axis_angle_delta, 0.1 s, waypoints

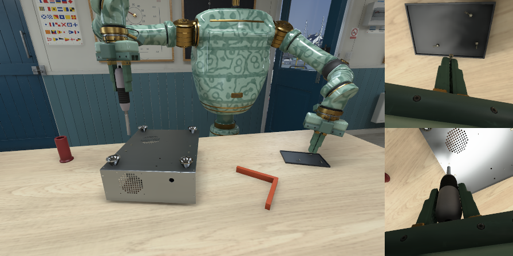R 418 -471 294, 1 0 -100, 49 87 0, 31. L 483 160 63, -5 -14 -99, 58 80 -14, 2. Base. Camera 980 -355 364, -92 15 -35, 16 99 -1

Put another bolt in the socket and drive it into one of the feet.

right position: 0.1 0.1 0.0; rotation: 0.76 -0.65 -0.05 0.4; gripper: 0.0
left position: 0.7 -0.9 0.4; rotation: -0.22 0.24 0.95 13.5; gripper: 0.0
base: 0.0 0.0 0.0
